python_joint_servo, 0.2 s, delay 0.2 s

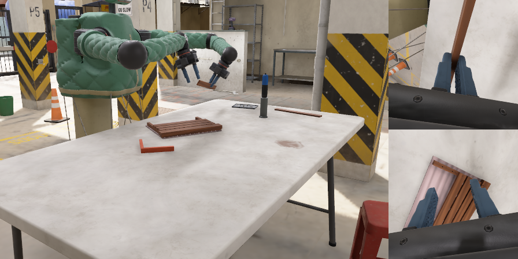R joints 86 34 -84 135 -113 99 4, 575 -19 224, 38 0 -93, 92 5 38, 49. L joints 89 62 -97 120 117 -88 -35, 561 254 156, -48 -23 -85, 88 -8 -47, 8. Torso joints 620. Base. Camera 1386 -1719 470, -41 87 -27, 90 43 0
right.servo_j([1.497, 0.599, -1.470, 2.348, -1.964, 1.720, 0.076])
right.gripper.move(0.049)
left.servo_j([1.549, 1.078, -1.690, 2.089, 2.042, -1.529, -0.618])
left.gripper.move(0.008)
torso.move(0.620)
base.move(0.000, 0.000, 0.000)

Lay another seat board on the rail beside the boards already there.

right.servo_j([1.585, 0.464, -1.459, 2.320, -1.969, 1.730, -0.105])
left.servo_j([1.552, 0.914, -1.671, 1.950, 2.374, -1.567, -0.420])
left.gripper.move(0.000)
torso.move(0.603)
